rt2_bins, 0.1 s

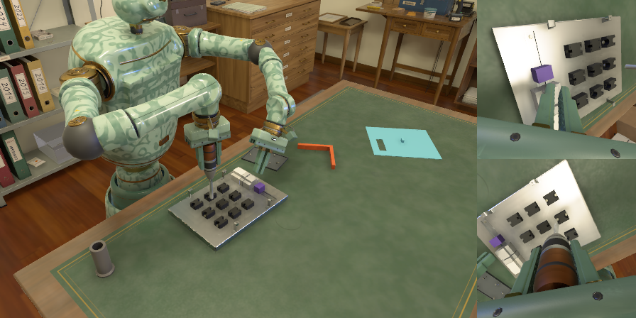R 486 -211 202, 1 0 -100, -57 -82 0, 38. L 557 -38 87, -9 -56 -82, -63 -61 49, 7. Base. Camera 930 -903 775, -38 73 -57, 89 45 -1

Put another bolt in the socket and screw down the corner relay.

0 128 128 128 128 128 128 191 127 136 128 135 143 151 235 128 128 128
